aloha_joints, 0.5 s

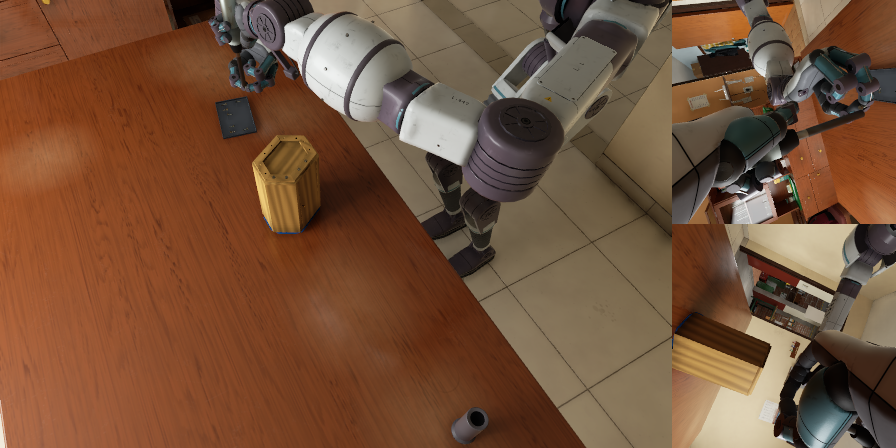R joints 67 57 -41 100 -32 53 19, 734 -169 238, 68 72 -14, -71 70 11, 0, tips 24 50 133, 28 66 135, 9 56 78. L joints 123 28 -89 100 -92 25 107, 796 -191 374, 80 -44 -42, 52 85 10, 0, tips 84 -118 98, 31 -43 87, 7 -40 73. Torso joints 413. Base. Camera 962 710 1008, -26 -49 -83, -89 46 1
[2.146, 0.493, -1.558, 1.745, -1.611, 0.444, 1.874, 0.00, 0.084, -0.118, 0.098, 0.031, -0.043, 0.087, 0.007, -0.040, 0.073, 1.170, 0.998, -0.721, 1.749, -0.562, 0.933, 0.326, 0.00, 0.024, 0.050, 0.133, 0.028, 0.066, 0.135, 0.009, 0.056, 0.078, 0.413, 0.000, 0.000, 0.000]

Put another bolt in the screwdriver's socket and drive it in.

[2.148, 0.492, -1.557, 1.746, -1.605, 0.449, 1.873, 0.00, 0.083, -0.118, 0.098, 0.031, -0.044, 0.081, 0.007, -0.045, 0.070, 1.264, 0.914, -0.756, 1.604, -0.557, 1.180, 0.316, 0.00, 0.025, 0.054, 0.131, 0.029, 0.063, 0.133, 0.009, 0.056, 0.079, 0.413, 0.000, 0.000, 0.000]
